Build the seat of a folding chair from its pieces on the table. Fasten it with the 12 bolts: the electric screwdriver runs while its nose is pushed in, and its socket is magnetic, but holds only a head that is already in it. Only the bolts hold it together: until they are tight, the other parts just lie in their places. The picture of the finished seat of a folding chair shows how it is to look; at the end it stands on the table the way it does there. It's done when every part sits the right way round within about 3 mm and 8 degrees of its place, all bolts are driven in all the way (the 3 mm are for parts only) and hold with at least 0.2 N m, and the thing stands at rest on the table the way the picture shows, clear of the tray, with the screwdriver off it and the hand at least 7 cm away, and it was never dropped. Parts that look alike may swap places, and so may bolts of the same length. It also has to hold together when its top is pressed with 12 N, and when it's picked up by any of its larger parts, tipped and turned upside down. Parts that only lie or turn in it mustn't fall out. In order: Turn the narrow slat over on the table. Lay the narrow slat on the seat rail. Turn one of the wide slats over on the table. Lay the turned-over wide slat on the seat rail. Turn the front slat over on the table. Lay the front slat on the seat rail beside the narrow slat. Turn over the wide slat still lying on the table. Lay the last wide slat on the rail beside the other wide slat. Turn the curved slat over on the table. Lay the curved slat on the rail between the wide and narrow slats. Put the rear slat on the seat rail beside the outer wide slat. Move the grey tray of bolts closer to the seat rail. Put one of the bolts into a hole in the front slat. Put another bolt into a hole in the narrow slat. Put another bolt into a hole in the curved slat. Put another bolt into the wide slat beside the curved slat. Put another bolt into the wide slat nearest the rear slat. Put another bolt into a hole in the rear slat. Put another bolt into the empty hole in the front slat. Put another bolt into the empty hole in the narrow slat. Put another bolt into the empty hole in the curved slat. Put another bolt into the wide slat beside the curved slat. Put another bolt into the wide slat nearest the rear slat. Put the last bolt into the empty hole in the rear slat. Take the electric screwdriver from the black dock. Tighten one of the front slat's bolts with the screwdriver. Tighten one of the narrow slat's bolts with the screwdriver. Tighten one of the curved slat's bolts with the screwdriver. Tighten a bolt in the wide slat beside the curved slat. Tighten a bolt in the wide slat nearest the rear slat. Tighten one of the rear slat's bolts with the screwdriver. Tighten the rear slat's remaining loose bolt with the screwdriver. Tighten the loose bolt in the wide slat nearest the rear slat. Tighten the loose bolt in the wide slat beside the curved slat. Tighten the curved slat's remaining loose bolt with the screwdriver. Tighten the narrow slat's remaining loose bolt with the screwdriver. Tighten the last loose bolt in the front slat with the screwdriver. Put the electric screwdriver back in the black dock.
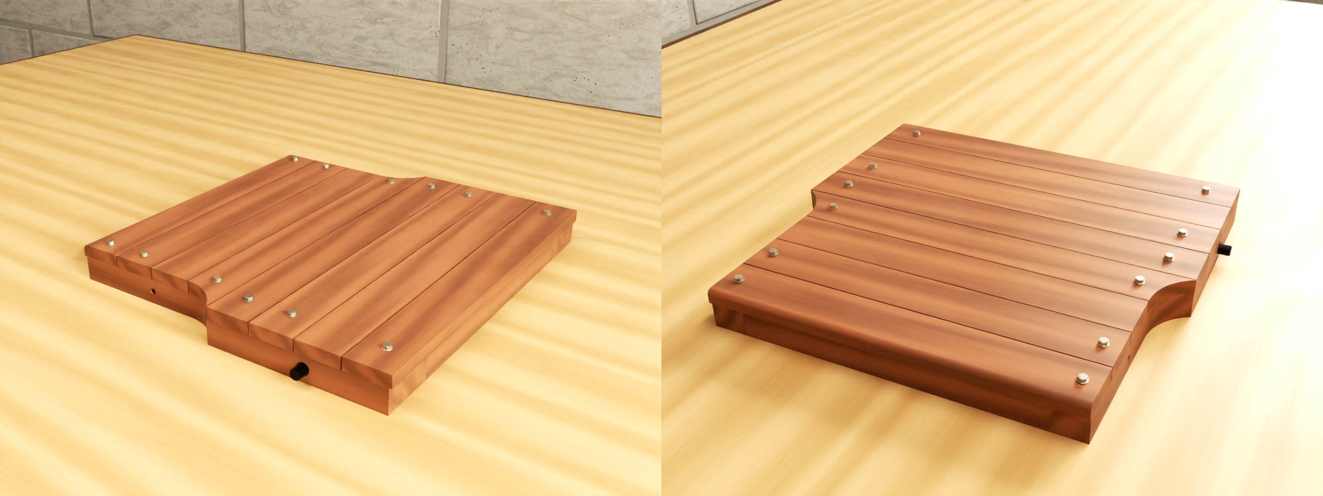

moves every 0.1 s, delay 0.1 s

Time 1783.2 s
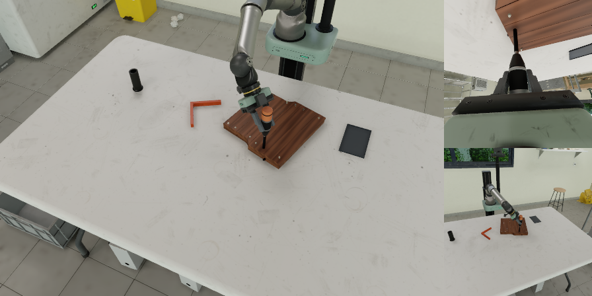C551 R531735462538574445582500557036e529681582

hold
hold
hold
hold
hold
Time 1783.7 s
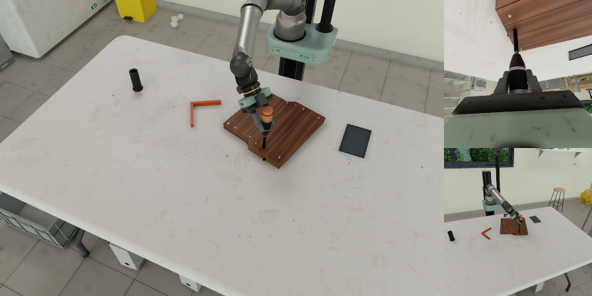C551 R531735462538575445582500558036e529681582

hold
hold
hold
hold
hold
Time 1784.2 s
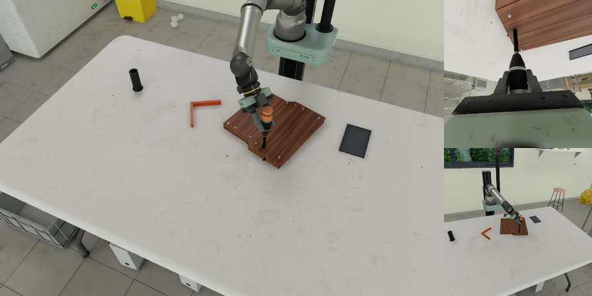C551 R531735462538575445582500557036e529681582

hold
hold
hold
hold
hold
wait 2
